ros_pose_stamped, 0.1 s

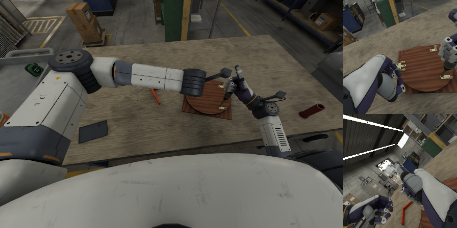R 462 -283 226, 22 97 10, 96 -23 17, 0, tips 67 94 80, 22 35 64, 5 32 59, -11 29 55, -27 35 66. L 454 -180 179, 0 -34 -94, -100 0 0, 0, tips 17 -38 106, 18 -57 108, 6 -44 74, -10 -40 66, -21 -39 59. Base. Camera 116 -8 602, 49 -6 -87, -13 -99 0
right_pose: {position: {x: 0.4616, y: -0.2826, z: 0.2260}, orientation: {x: -0.485, y: -0.465, z: -0.616, w: 0.411}}
right_gripper: {position: 0.0000}
right_thumb: {thumb_x: 0.0673, thumb_y: 0.0940, thumb_z: 0.0797}
right_index: {index_x: 0.0224, index_y: 0.0353, index_z: 0.0636}
right_middle: {middle_x: 0.0054, middle_y: 0.0317, middle_z: 0.0585}
right_ring: {ring_x: -0.0111, ring_y: 0.0286, ring_z: 0.0546}
right_little: {little_x: -0.0274, little_y: 0.0355, little_z: 0.0664}
left_pose: {position: {x: 0.4537, y: -0.1803, z: 0.1791}, orientation: {x: 0.697, y: -0.697, z: 0.122, w: 0.121}}
left_gripper: {position: 0.0000}
left_thumb: {thumb_x: 0.0172, thumb_y: -0.0376, thumb_z: 0.1064}
left_index: {index_x: 0.0185, index_y: -0.0568, index_z: 0.1080}
left_middle: {middle_x: 0.0061, middle_y: -0.0436, middle_z: 0.0737}
left_ring: {ring_x: -0.0096, ring_y: -0.0402, ring_z: 0.0656}
left_little: {little_x: -0.0214, little_y: -0.0390, little_z: 0.0594}
base: {forward: 0.0000, left: 0.0000, turn_left: 0.000}

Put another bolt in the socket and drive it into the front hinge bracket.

right_pose: {position: {x: 0.4615, y: -0.2824, z: 0.2249}, orientation: {x: -0.486, y: -0.466, z: -0.615, w: 0.411}}
right_thumb: {thumb_x: 0.0638, thumb_y: 0.0960, thumb_z: 0.0797}
right_index: {index_x: 0.0225, index_y: 0.0360, index_z: 0.0609}
right_middle: {middle_x: 0.0047, middle_y: 0.0357, middle_z: 0.0564}
right_ring: {ring_x: -0.0112, ring_y: 0.0314, ring_z: 0.0507}
right_little: {little_x: -0.0278, little_y: 0.0366, little_z: 0.0635}
left_pose: {position: {x: 0.4537, y: -0.1804, z: 0.1790}, orientation: {x: 0.697, y: -0.697, z: 0.122, w: 0.121}}
left_thumb: {thumb_x: 0.0172, thumb_y: -0.0377, thumb_z: 0.1065}
left_index: {index_x: 0.0184, index_y: -0.0565, index_z: 0.1077}
left_middle: {middle_x: 0.0060, middle_y: -0.0439, middle_z: 0.0739}
left_little: {little_x: -0.0211, little_y: -0.0393, little_z: 0.0592}
base: {forward: 0.0000, left: -0.0002, turn_left: 0.000}
